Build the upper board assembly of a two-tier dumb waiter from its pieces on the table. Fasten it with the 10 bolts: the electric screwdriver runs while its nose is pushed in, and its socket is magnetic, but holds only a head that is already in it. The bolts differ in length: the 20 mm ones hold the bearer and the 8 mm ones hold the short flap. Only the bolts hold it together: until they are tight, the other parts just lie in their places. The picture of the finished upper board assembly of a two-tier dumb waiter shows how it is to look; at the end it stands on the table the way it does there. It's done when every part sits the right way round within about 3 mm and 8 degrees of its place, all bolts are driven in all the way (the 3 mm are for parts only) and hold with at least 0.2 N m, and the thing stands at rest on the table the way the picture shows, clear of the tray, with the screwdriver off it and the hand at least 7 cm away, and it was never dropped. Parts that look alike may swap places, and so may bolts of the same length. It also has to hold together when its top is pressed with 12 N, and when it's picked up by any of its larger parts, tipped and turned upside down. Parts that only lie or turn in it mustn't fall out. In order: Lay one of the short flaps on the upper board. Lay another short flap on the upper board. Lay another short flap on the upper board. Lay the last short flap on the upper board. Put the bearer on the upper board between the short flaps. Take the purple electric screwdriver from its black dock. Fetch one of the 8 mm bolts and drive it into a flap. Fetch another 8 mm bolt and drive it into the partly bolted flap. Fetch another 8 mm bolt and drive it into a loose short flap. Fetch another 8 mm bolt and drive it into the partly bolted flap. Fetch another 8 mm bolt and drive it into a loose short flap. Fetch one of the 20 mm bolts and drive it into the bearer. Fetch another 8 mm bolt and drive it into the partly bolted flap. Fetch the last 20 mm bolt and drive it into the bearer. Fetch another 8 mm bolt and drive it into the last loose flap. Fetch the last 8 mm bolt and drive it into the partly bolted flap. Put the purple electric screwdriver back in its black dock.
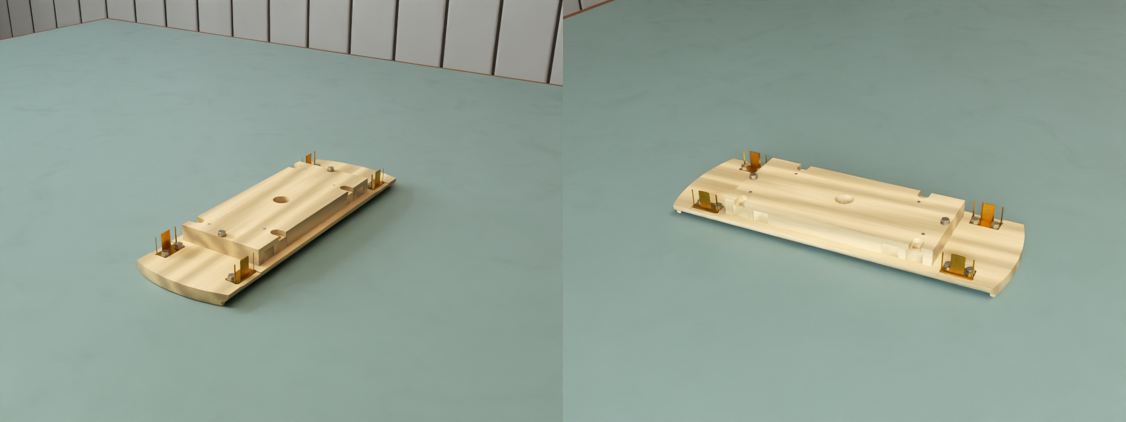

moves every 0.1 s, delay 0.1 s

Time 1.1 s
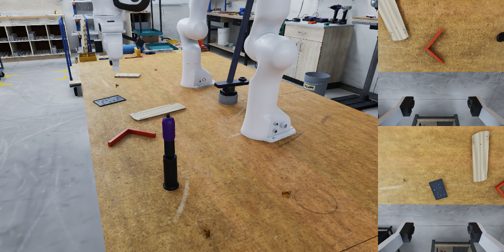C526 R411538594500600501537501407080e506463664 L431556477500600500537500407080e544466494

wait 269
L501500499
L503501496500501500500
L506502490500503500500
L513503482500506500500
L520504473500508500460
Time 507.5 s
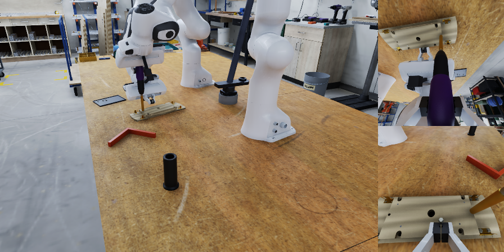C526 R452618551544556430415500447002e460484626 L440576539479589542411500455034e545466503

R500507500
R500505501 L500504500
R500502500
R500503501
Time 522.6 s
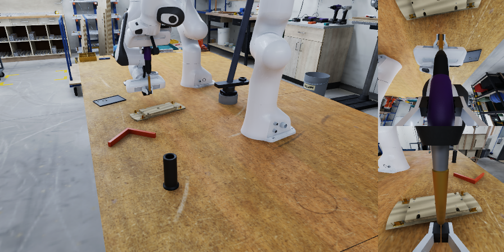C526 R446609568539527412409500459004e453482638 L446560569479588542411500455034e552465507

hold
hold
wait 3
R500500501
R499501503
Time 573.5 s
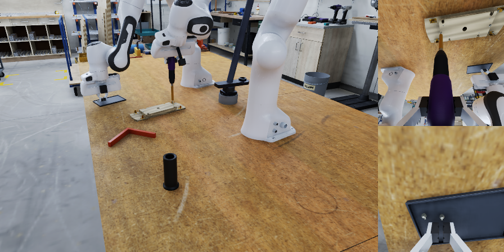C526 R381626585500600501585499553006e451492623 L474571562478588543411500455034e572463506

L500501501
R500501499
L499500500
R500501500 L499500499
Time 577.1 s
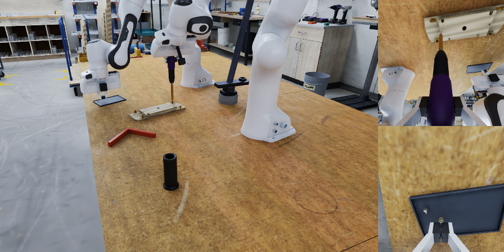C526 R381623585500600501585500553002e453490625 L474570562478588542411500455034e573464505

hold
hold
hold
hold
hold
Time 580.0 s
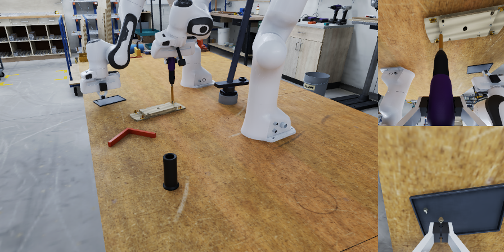C526 R382623585500600501585500553002e453490625 L473571563478588542411500455034e571463506

L499500499
L501501498
L502501499
L502501500500500500500
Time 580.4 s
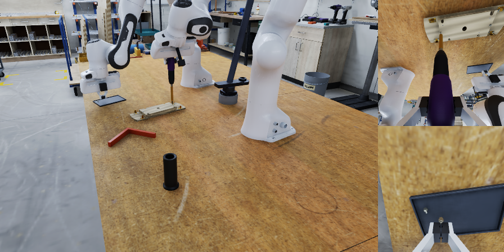C526 R382623585500600501585500553002e453490625 L473571562478588543411500455034e572463505

L501501501
hold
L499501500
hold
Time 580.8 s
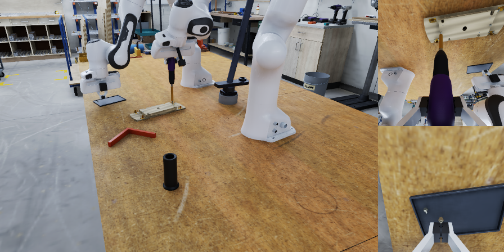C526 R382623585500600501585500553002e453490625 L474571562478588543411499455034e572463506

hold
hold
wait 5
L500500500
L500498500
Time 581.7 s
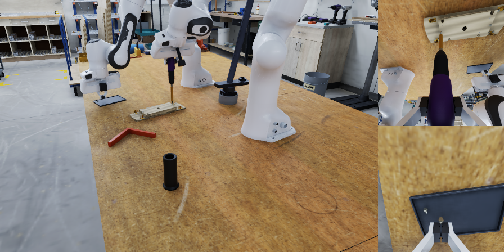C526 R382623585500600501585500553002e453490625 L473571562478588543411500455034e571463506

L500496499
L500495499
L500495500
hold
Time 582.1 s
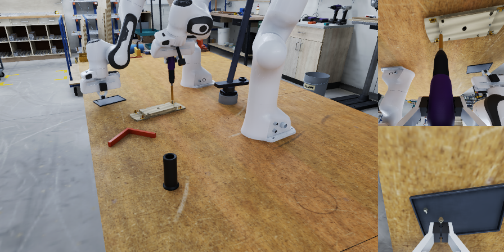C526 R382623585500600501585500553002e453490625 L474570562478588543411500455034e573464505

L499497500
hold
L500498500
hold
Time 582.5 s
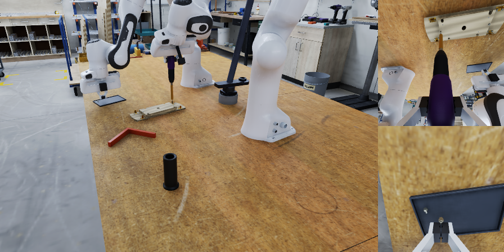C526 R382623585500600501585500553002e453490625 L473569562478588543411500455034e573464505

hold
hold
hold
hold
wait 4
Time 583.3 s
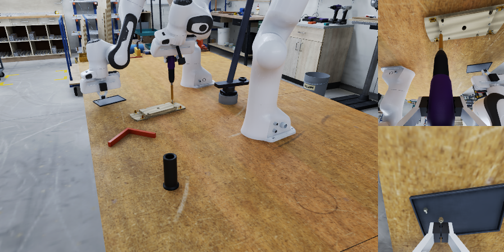C526 R382623585500600501585500553002e453490625 L473569562478588543411500455034e573464505

hold
hold
hold
hold
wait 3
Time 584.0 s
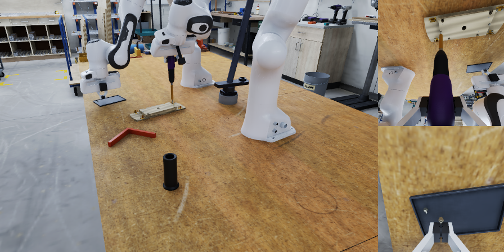C526 R382623585500600501585500553002e453490625 L473569562478588543411500455034e573464505

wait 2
L500500500
hold
L501501500
L501502500
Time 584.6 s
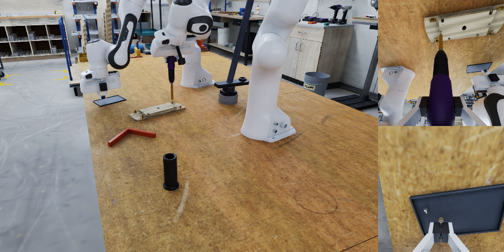C526 R382623585500600501585500553002e453490625 L474570562478588543411500455034e573464505

L500503500
hold
L500501500
hold
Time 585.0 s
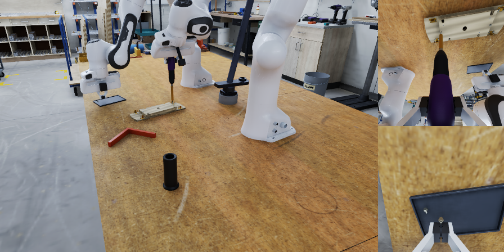C526 R382623585500600501585500553002e453490625 L474571562478588543411500455034e572463505

L500501500
hold
L499501500
L498500499
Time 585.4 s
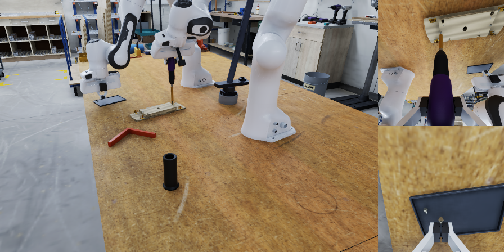C526 R382623585500600501585500553002e453490625 L473571562478588543411500455034e571463506

L499500498
L501499498
L502500499
L502500501
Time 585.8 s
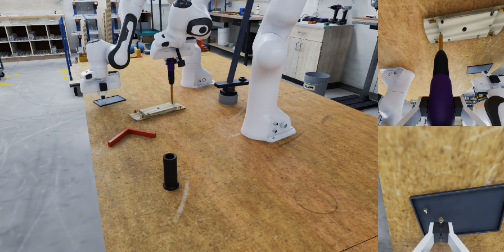C526 R382623585500600501585500553002e453490625 L473571562478588543411500455034e571463505

hold
L499500501
hold
hold
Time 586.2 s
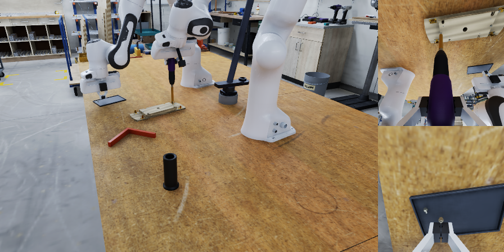C526 R382623585500600501585500553002e453490625 L473572562478588543411500455034e571463506

hold
hold
hold
hold
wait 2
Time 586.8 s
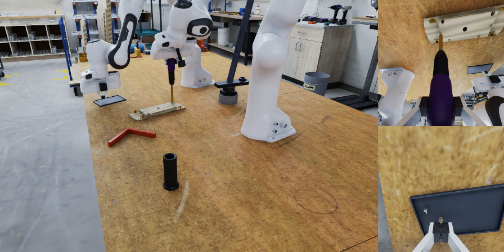C526 R382623585500600501585500553002e453490625 L473572562478588543411500455034e571463506

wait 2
L500501499
L500502499
L500504500
L500504500
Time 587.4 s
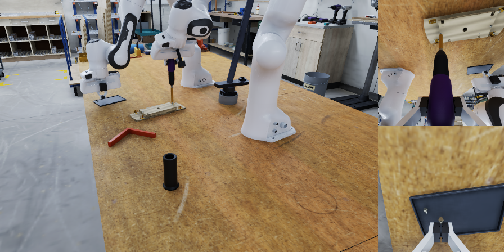C526 R382623585500600501585500553002e453490625 L473573562478588543411500455034e570463506

L500503500
L500501500
hold
L500500500
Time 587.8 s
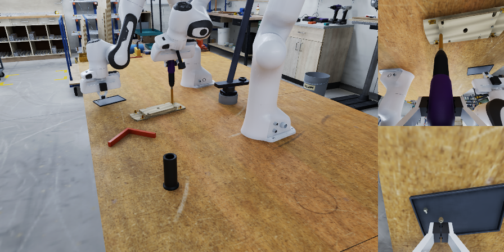C526 R382623585500600501585500553002e453490625 L473574562478588543411500455034e568463506

L500500499
L501501499
hold
hold
L501500500
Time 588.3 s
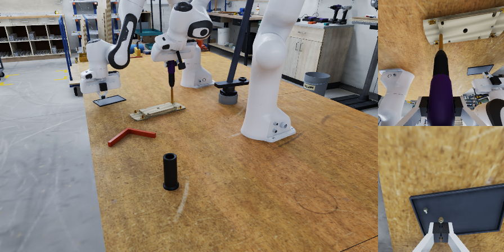C526 R382623585500600501585500553002e453490625 L474574562478588543411500455034e568463506

L501500501
L500500502
L498500501
L498499499
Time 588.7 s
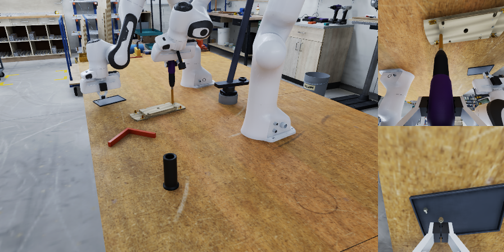C526 R382623585500600501585500553002e453490625 L473574562479588542411500455034e568463506

L499499498
L500499498
L502499499
hold
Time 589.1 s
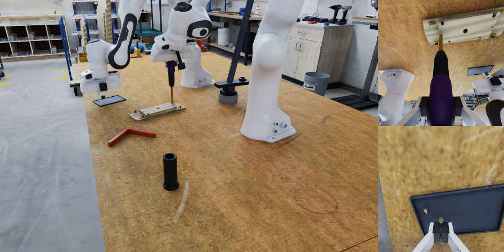C526 R382623585500600501585500553002e453490625 L474574562478588543411500455034e568463506

L502500500
L501500501
L499500501
hold
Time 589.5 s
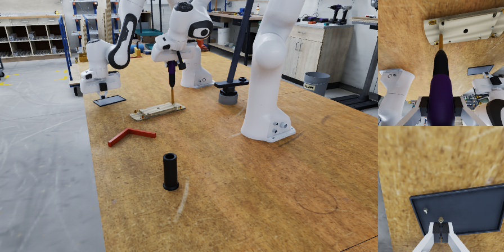C526 R382623585500600501585500553002e453490625 L474574562478588543411500455034e568463506

hold
hold
hold
hold
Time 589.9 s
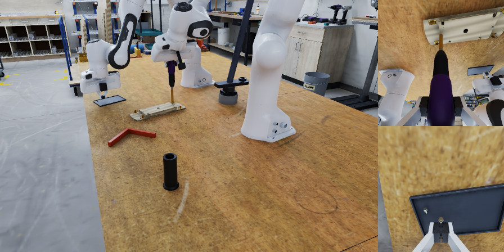C526 R382623585500600501585500553002e453490625 L474574562478588543411500455034e568463506

hold
hold
hold
hold
hold
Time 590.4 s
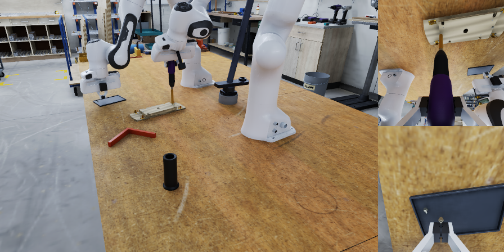C526 R382623585500600501585500553002e453490625 L474574562478588543411500455034e568463506

hold
hold
hold
hold
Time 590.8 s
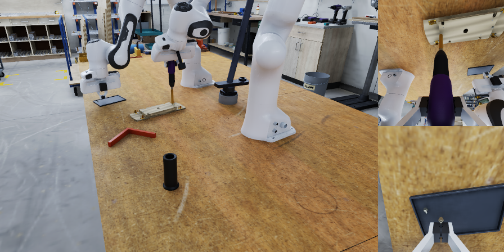C526 R382623585500600501585500553002e453490625 L474574562478588543411500455034e568463506

hold
hold
hold
hold
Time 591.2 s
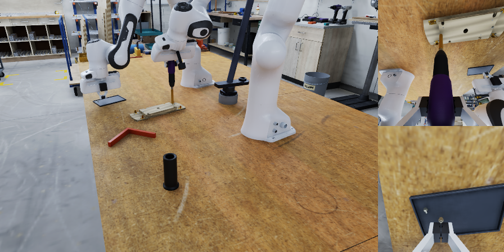C526 R382623585500600501585500553002e453490625 L474574562478588543411500455034e568463506

hold
hold
hold
hold
hold
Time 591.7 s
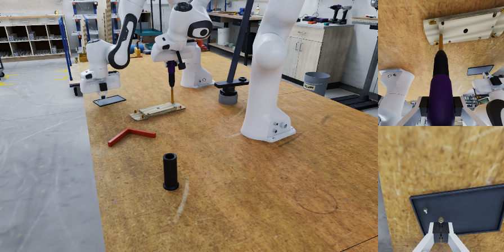C526 R382623585500600501585500553002e453490625 L474574562478588543411500455034e568463506

hold
hold
hold
hold
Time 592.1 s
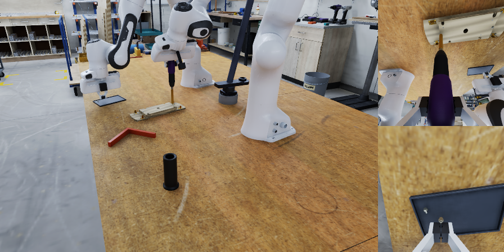C526 R382623585500600501585500553002e453490625 L474574562478588543411500455034e568463506

hold
hold
hold
hold
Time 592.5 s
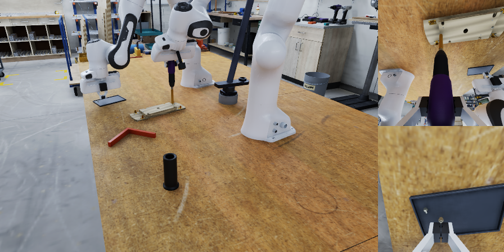C526 R382623585500600501585500553002e453490625 L474574562478588543411500455034e568463506

hold
hold
hold
hold
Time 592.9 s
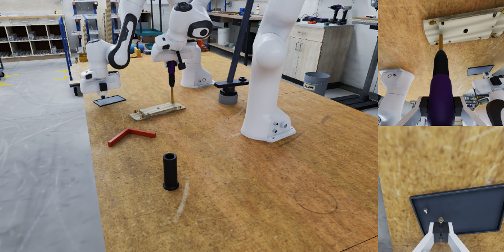C526 R382623585500600501585500553002e453490625 L474574562478588543411500455034e568463506

hold
hold
hold
hold
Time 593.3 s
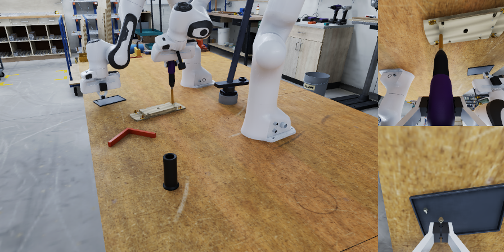C526 R382623585500600501585500553002e453490625 L474574562478588543411500455034e568463506

hold
hold
hold
hold
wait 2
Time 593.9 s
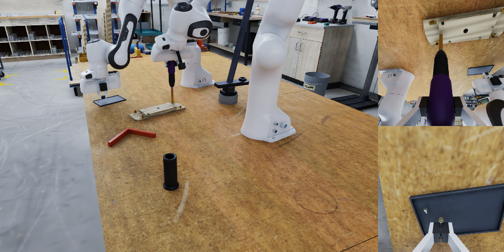C526 R382623585500600501585500553002e453490625 L474574562478588543411500455034e568463506

hold
hold
hold
hold
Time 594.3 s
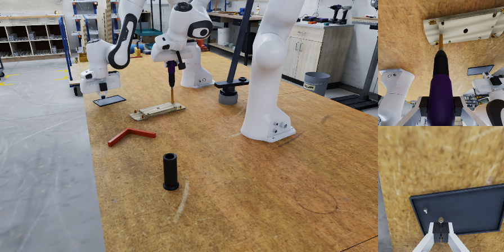C526 R382623585500600501585500553002e453490625 L474574562478588543411500455034e568463506

hold
hold
hold
hold
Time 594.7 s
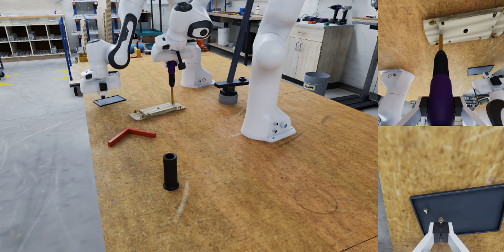C526 R382623585500600501585500553002e453490625 L474574562478588543411500455034e568463506

hold
hold
hold
hold
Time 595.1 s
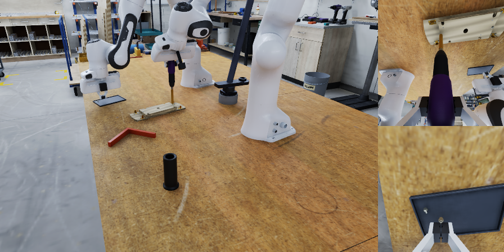C526 R382623585500600501585500553002e453490625 L474574562478588543411500455034e568463506

hold
hold
hold
hold
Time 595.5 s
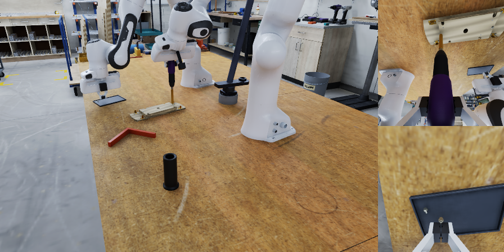C526 R382623585500600501585500553002e453490625 L474574562478588543411500455034e568463506

hold
hold
hold
hold
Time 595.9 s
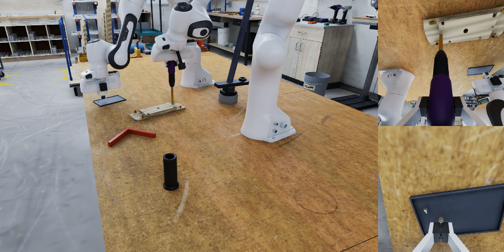C526 R382623585500600501585500553002e453490625 L474574562478588543411500455034e568463506

hold
hold
hold
hold
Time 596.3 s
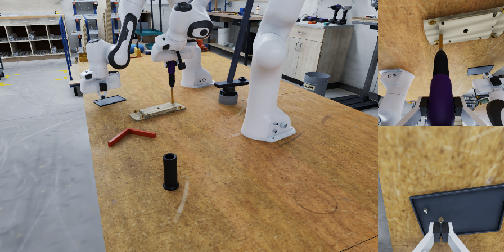C526 R382623585500600501585500553002e453490625 L474574562478588543411500455034e568463506

hold
hold
hold
hold
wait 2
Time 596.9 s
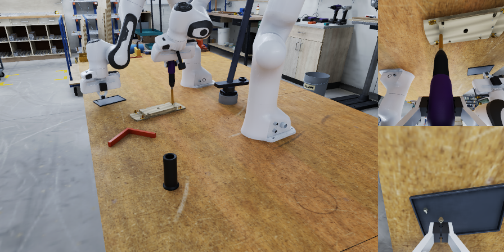C526 R382623585500600501585500553002e453490625 L474574562478588543411500455034e568463506

hold
hold
hold
hold
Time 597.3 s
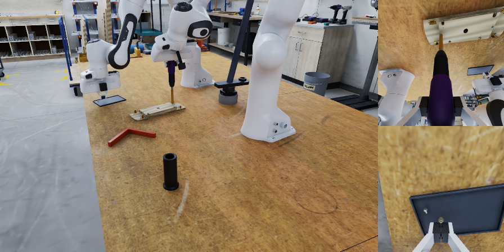C526 R382623585500600501585500553002e453490625 L474574562478588543411500455034e568463506

hold
hold
hold
hold
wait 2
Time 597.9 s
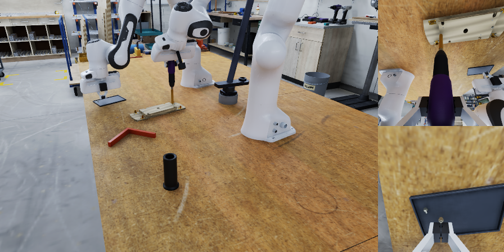C526 R382623585500600501585500553002e453490625 L474574562478588543411500455034e568463506

hold
hold
hold
hold
